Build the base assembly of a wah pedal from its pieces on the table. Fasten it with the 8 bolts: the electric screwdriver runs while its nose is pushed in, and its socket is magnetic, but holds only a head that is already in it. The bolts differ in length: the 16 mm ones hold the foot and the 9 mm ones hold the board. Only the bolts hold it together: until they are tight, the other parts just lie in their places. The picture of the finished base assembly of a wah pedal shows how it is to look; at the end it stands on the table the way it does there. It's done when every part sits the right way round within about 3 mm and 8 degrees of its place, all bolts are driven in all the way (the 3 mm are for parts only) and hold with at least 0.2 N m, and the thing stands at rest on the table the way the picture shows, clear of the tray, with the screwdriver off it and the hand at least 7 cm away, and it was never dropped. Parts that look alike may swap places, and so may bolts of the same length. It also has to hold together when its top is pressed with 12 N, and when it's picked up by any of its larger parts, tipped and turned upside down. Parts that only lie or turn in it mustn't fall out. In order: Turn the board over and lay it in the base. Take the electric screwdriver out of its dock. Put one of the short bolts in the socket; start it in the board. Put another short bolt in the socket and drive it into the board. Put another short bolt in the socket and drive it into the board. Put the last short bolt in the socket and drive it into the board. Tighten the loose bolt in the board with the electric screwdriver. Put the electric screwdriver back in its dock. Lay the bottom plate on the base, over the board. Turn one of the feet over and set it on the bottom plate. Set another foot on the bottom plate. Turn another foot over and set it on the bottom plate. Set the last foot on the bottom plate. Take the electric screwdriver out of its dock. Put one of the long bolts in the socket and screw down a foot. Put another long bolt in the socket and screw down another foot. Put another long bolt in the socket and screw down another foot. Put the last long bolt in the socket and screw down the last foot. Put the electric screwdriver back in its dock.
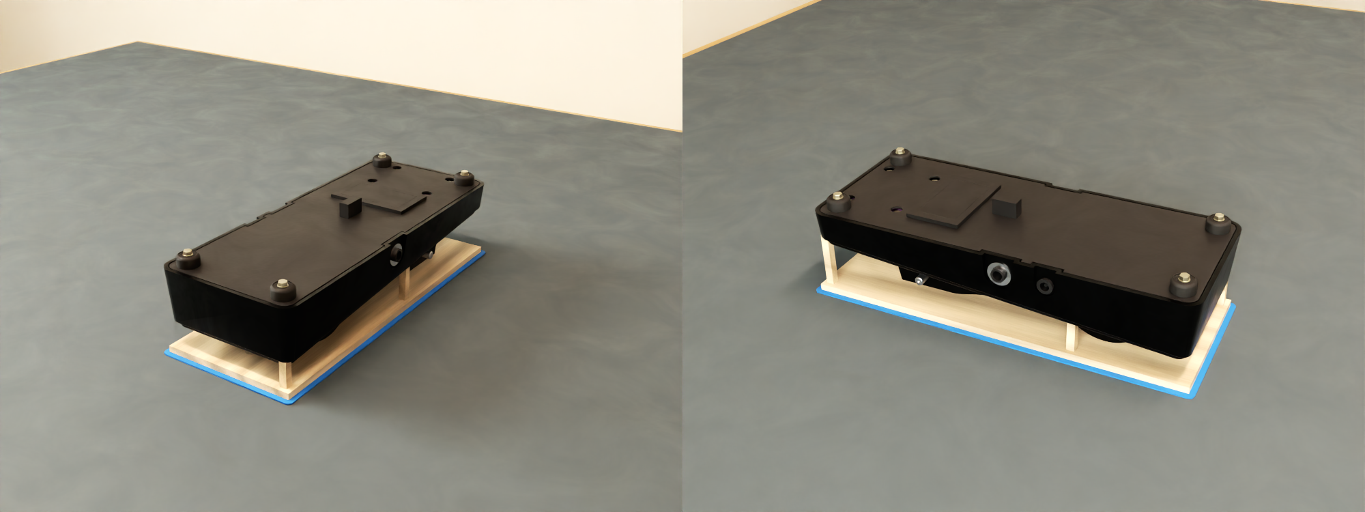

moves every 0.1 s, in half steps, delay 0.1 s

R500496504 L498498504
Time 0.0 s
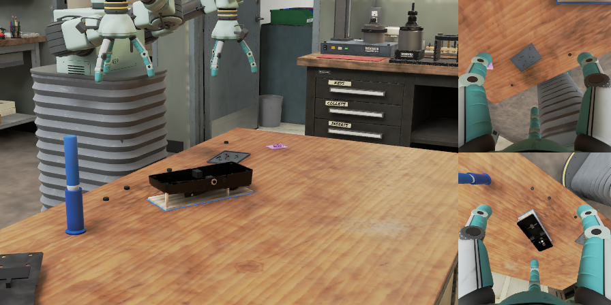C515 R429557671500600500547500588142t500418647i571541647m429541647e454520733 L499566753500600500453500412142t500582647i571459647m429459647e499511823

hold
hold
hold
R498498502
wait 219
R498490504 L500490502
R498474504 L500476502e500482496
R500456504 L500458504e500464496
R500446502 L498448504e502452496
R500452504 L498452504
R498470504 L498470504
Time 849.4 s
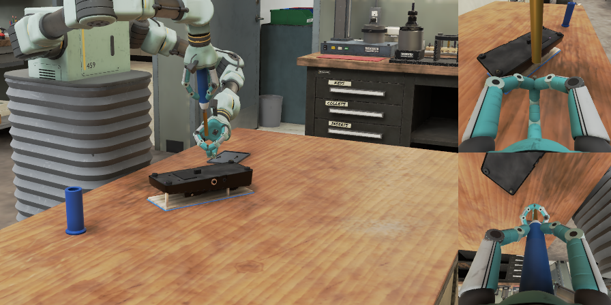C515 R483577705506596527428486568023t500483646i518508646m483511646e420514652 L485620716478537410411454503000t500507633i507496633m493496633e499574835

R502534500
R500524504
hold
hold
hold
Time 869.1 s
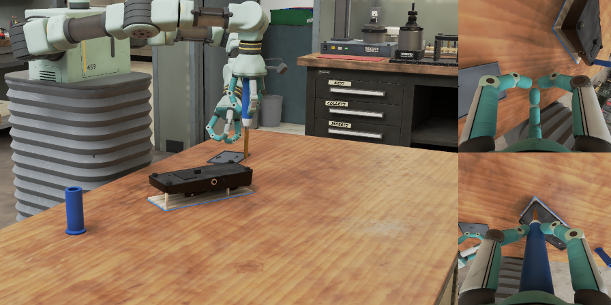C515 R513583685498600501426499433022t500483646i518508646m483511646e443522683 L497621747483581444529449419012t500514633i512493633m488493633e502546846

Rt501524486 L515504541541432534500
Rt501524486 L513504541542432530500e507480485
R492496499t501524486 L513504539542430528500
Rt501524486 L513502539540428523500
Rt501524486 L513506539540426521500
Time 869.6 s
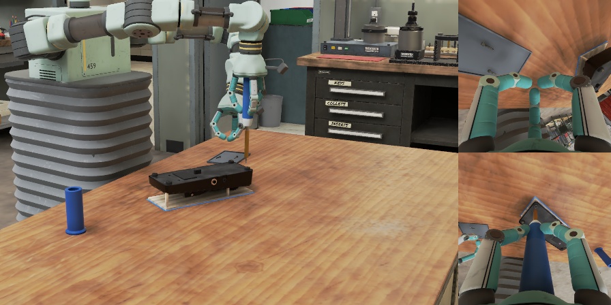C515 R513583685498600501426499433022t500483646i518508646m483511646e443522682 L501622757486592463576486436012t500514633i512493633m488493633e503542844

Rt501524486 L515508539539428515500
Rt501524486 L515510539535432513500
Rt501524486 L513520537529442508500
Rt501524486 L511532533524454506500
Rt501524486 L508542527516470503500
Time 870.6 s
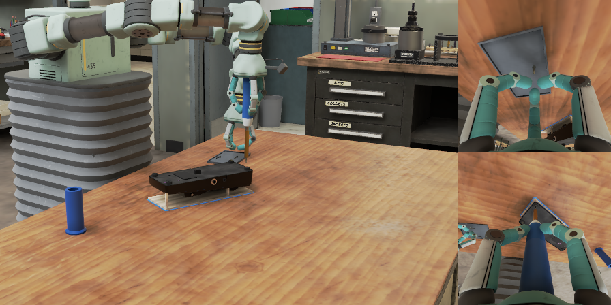C515 R513584685498600501426499433022t500483646i518508646m483511646e443523683 L506635770490598485599509491012t500514633i512493633m488493633e504545841

Rt501524486
Rt501524486
Rt501524486
Rt501524486
Rt501524486
Rt501524486
Rt501524486
Rt501524486
Rt501524486
Rt501524486
Rt501524486
Rt501524486
Rt501524486
Rt501524486
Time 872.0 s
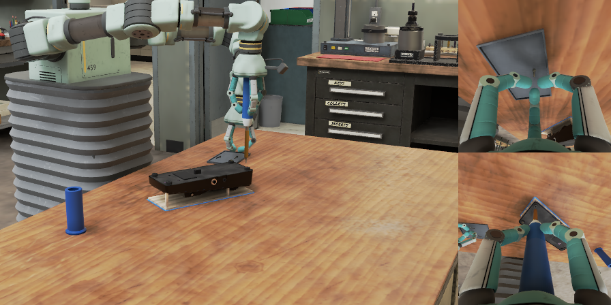C515 R513583685498600501426499433022t500483646i518508646m483511646e443523683 L506635770490598485599509491012t500514633i512493633m488493633e504545841

Rt501524486
Rt501524486m532482476
Rt501524486
Rt501524486
R494500499t501524486
R496504498t501524486
R496508498t501524486
R496510498500500498500t501524486
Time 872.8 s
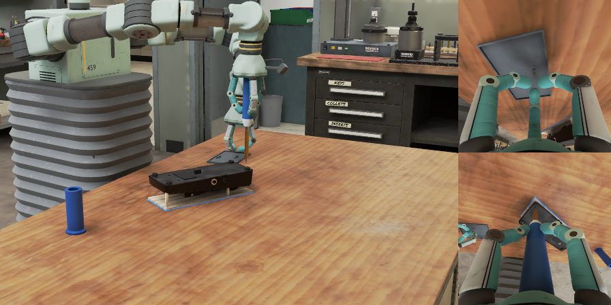C515 R513584685498600501426499433022t500483646i518508646m483511646e443524683 L506635770490598485599509491012t500514633i512493633m488493633e504545841

R496506498t501524486
Rt501524486
Rt501524486
Rt501524486
Rt501524486
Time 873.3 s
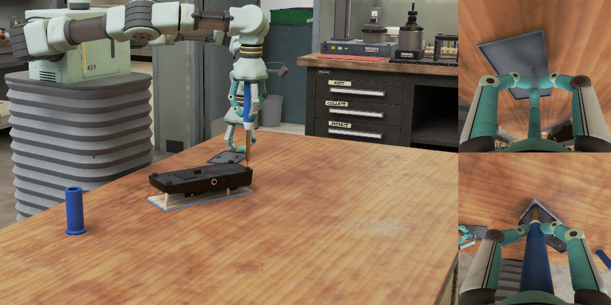C515 R514586684499600501426500433022t500483646i518508646m483511646e443524683 L506635770490598485599509491012t500514633i512493633m488493633e504545841

Rt501524486
Rt501524486
Rt501524486
Rt501524486
R492496501t501524486
R492498501t501524486
R492500501t501524486
R492502499t501524486
R492504499t501524486
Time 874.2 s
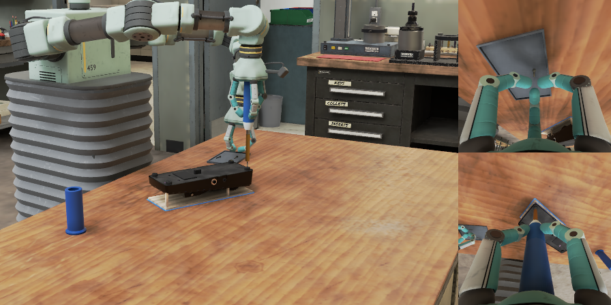C515 R514586685499600501426500433022t500483646i518508646m483511646e443524682 L506635770490598485599509491012t500514633i512493633m488493633e504545841

R492504499t501524486
R494504499t501524486
R494502499t501524486
R494502499t501524486
R492504501t501524486
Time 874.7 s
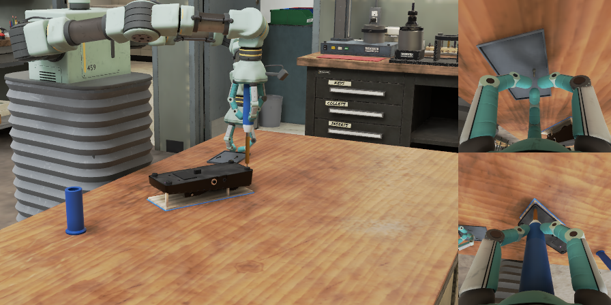C515 R514588684499600501426500433022t500483646i518508646m483511646e443525682 L506635770490598485599509491012t500514633i512493633m488493633e504545841

R492504501t501524486
R494504499t501524486
R494496499t501524486
Rt501524486
Rt501524486
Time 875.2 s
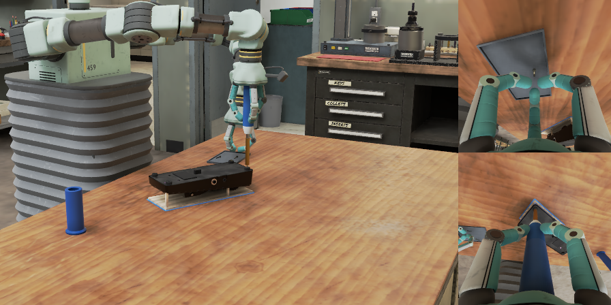C515 R513588684499600501426500433022t500483646i518508646m483511646e443526682 L506635771490598485599509491012t500514633i512493633m488493633e504545841

Rt501524486
Rt501524486
Rt501524486
Rt501524486
Rt501524486
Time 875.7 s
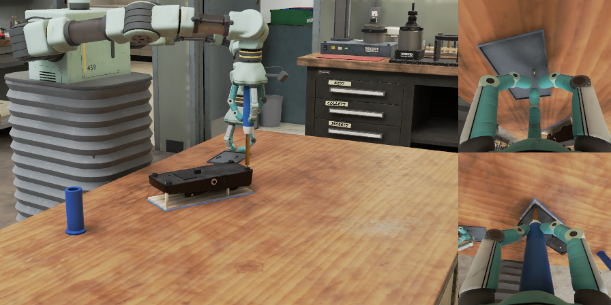C515 R514588684499600501426500433022t500483646i518508646m483511646e443526682 L506635770490598485599509491012t500514633i512493633m488493633e504545841

Rt501524486
Rt501524486
Rt501524486
Rt501524486
Rt501524486
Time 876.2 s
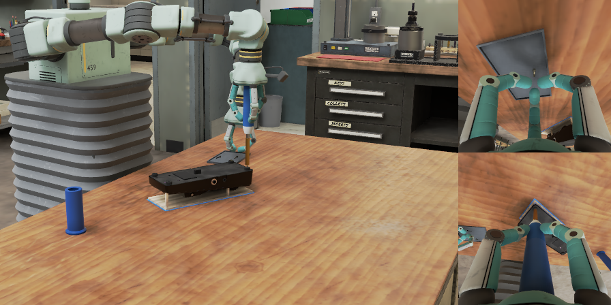C515 R514588684499600501426500433022t500483646i518508646m483511646e443526682 L506635770490598485599509491012t500514633i512493633m488493633e504545841

Rt501524486
Rt501524486
Rt501524486
Rt501524486
Rt501524486
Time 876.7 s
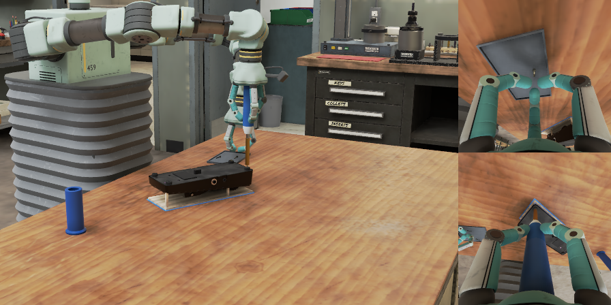C515 R514588684499600501426500433022t500483646i518508646m483511646e443526682 L506635771490598485599509491012t500514633i512493633m488493633e504545841

Rt501524486
Rt501524486
Rt501524486
Rt501524486
Rt501524486
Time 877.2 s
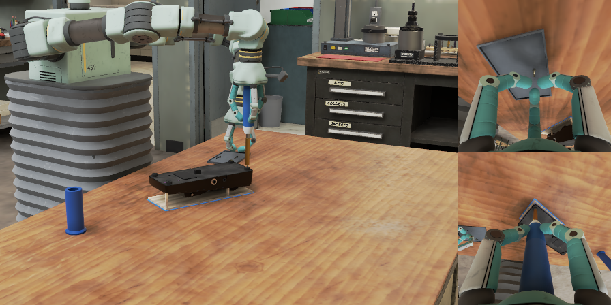C515 R514588684499600501426500433022t500483646i518508646m483511646e443526682 L506635771490598485599509491012t500514633i512493633m488493633e504545841

Rt501524486
Rt501524486
Rt501524486
Rt501524486
Rt501524486
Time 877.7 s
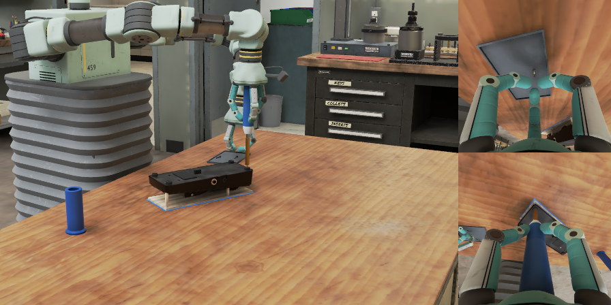C515 R514588684499600501426500433022t500483646i518508646m483511646e443526682 L506635770490598485599509491012t500514633i512493633m488493633e504545841

Rt501524486
Rt501524486
Rt501524486
Rt501524486
Rt501524486
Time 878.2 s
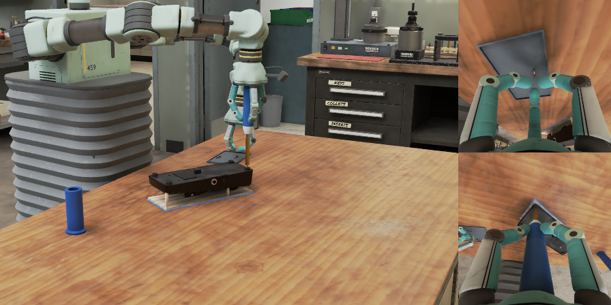C515 R514588684499600501426500433022t500483646i518508646m483511646e443526682 L506635770490598485599509491012t500514633i512493633m488493633e504545841

Rt501524486
Rt501524486
Rt501524486
Rt501524486
Rt501524486
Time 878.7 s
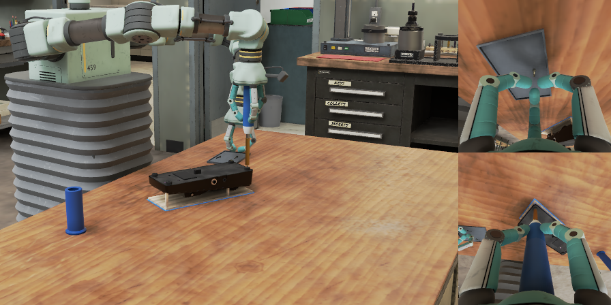C515 R514588684499600501426500433022t500483646i518508646m483511646e443526682 L506635770490598485599509491012t500514633i512493633m488493633e504545841

Rt501524486
Rt501524486
Rt501524486
Rt501524486
Rt501524486
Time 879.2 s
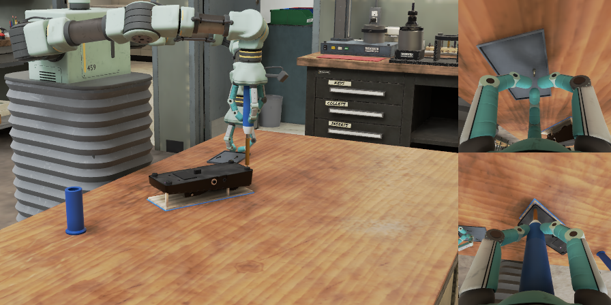C515 R514588684499600501426500433022t500483646i518508646m483511646e443526682 L506635770490598485599509491012t500514633i512493633m488493633e504545841

Rt501524486
Rt501524486
Rt501524486
Rt501524486
Rt501524486
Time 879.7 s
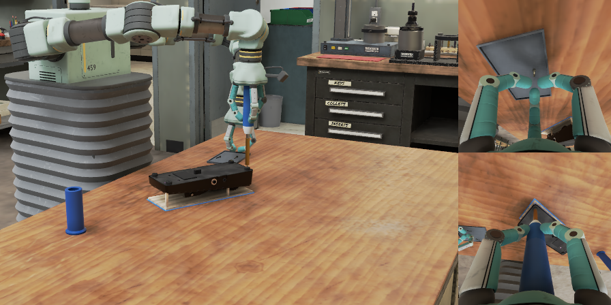C515 R514588684499600501426500433022t500483646i518508646m483511646e443526682 L506635770490598485599509491012t500514633i512493633m488493633e504545841

Rt501524486
Rt501524486
Rt501524486
Rt501524486
Rt501524486
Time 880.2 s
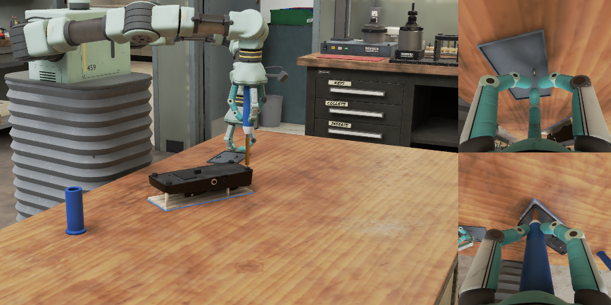C515 R514588684499600501426500433022t500483646i518508646m483511646e443526682 L506635770490598485599509491012t500514633i512493633m488493633e504545841

Rt501524486
Rt501524486
Rt501524486
Rt501524486
Rt501524486
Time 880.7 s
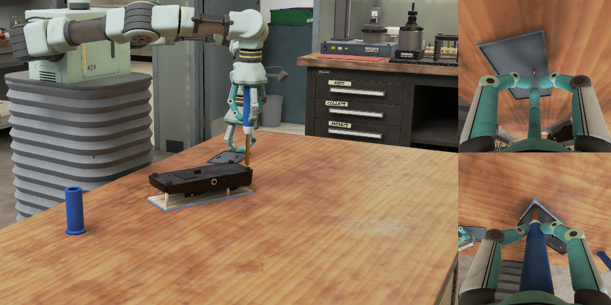C515 R514588684499600501426500433022t500483646i518508646m483511646e443526682 L506635770490598485599509491012t500514633i512493633m488493633e504545841

Rt501524486m532481476
Rt501524486
Rt501524486i466484474
Rt501524486
Rt501524486
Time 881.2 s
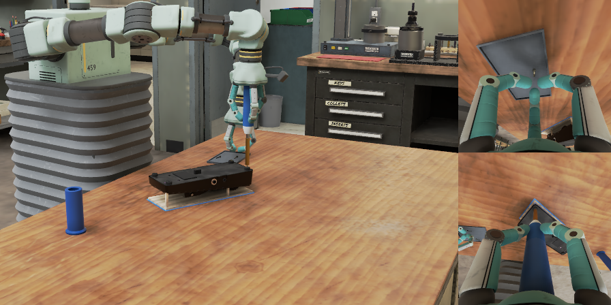C515 R514588684499600501426500433022t500483646i518508646m483511646e443526682 L506635770490598485599509491012t500514633i512493633m488493633e504545841

R494498501t501524486
Rt501524486
Rt501524486
R492500501t501524486
R492500499t501524486
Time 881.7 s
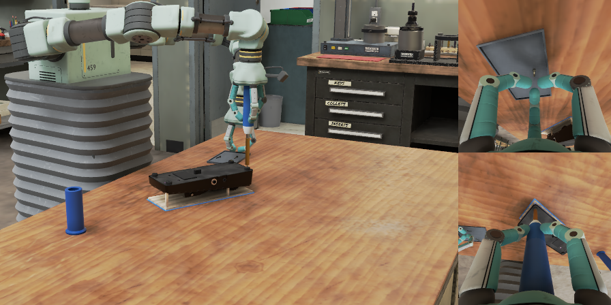C515 R514588684499600501426500433022t500483646i518508645m483511646e443526682 L506635770490598485599509491012t500514633i512493633m488493633e504545841

R492498497t501524486m532482476
Rt501524486i466484475
R496498498t501524486
R498498500t501524486
Rt501524486i466484474
